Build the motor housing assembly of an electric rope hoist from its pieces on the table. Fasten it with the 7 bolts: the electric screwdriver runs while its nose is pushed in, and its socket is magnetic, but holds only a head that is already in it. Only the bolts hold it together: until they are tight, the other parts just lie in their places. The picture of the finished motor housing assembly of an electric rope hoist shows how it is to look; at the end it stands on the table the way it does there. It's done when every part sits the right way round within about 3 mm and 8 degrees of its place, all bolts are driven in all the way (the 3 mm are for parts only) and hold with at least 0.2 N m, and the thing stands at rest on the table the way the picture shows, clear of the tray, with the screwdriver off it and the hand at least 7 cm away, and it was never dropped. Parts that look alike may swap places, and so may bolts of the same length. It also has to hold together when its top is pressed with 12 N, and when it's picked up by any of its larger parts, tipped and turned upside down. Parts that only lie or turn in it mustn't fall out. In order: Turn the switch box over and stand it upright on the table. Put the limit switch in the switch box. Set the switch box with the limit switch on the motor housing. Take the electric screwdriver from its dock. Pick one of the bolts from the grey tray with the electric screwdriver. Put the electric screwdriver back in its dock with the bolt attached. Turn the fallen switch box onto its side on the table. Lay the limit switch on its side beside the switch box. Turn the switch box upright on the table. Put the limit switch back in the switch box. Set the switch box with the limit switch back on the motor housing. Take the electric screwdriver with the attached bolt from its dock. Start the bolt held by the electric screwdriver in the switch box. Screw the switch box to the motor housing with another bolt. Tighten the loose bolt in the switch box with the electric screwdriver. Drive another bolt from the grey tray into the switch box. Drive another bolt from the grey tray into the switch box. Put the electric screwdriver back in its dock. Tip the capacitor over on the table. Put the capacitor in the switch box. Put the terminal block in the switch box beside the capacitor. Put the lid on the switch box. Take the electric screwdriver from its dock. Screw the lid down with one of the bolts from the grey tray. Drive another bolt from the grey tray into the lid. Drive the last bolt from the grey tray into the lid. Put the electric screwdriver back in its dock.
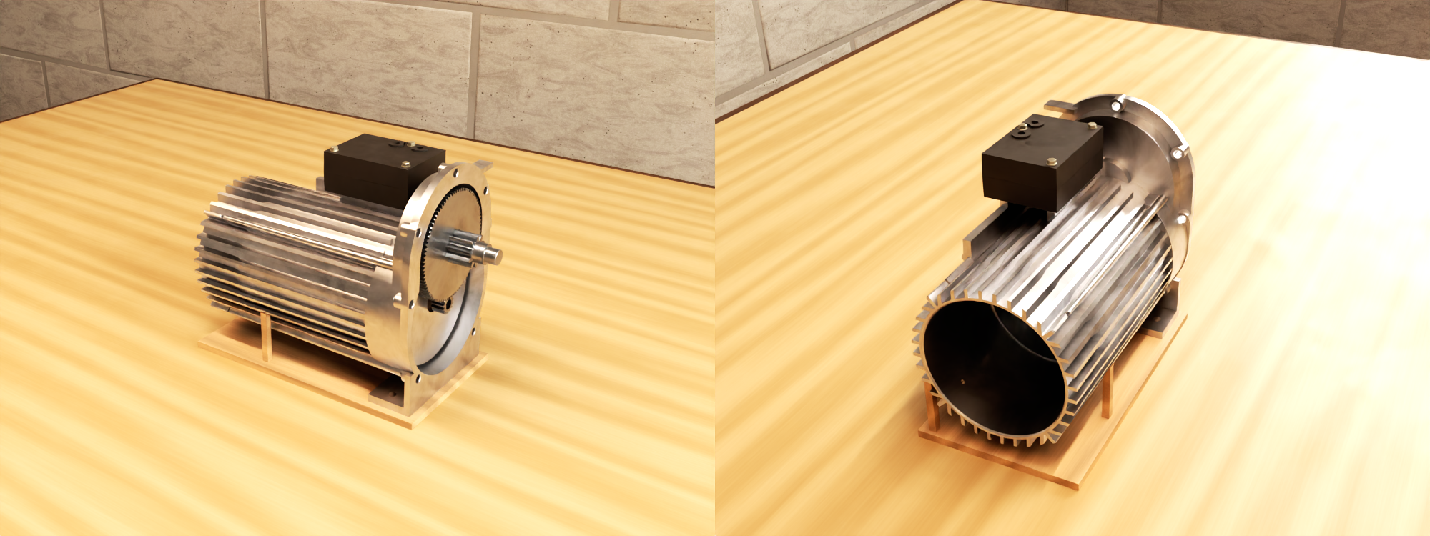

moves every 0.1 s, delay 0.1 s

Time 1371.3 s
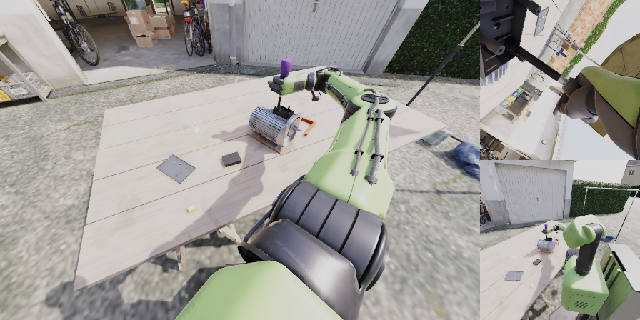C550 R532578420431509572429507430000t511559620i519546619m505546575r491536566e575558333 E452550

hold
hold
hold
R501501501
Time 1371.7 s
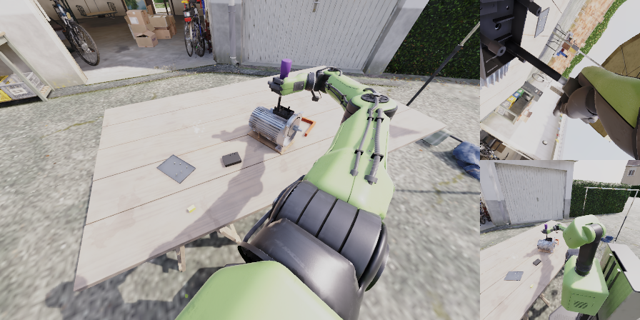C550 R532578420431509572429507430000t511559620i519546619m505546575r491536566e575558333 E452550

R500499500501500501500
R500499500
R501499500r500501496
R501499500500500501500
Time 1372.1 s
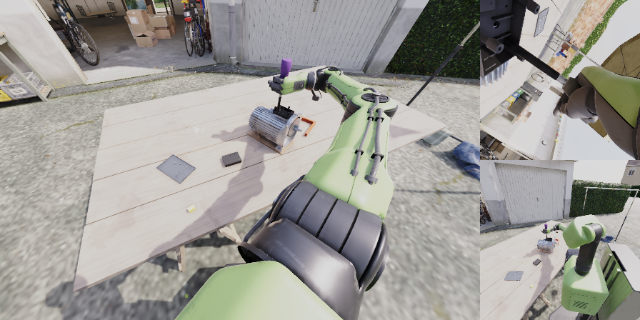C550 R532577420430509571429507430000t511559620i519546619m505546575r491536566e575558333 E452550

hold
Rr500501495
R500500499
hold
